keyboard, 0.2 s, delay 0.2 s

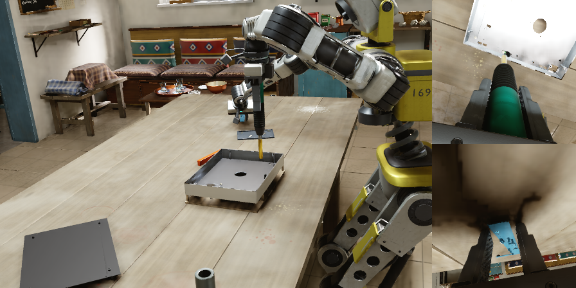R 70 631 2036, 5 71 71, -100 0 7, 29. L 92 364 1286, 0 100 0, 26 0 97, 31. Base. Camera 647, -3 34 94, 100 7 0

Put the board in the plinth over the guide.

R> x5 L> x31
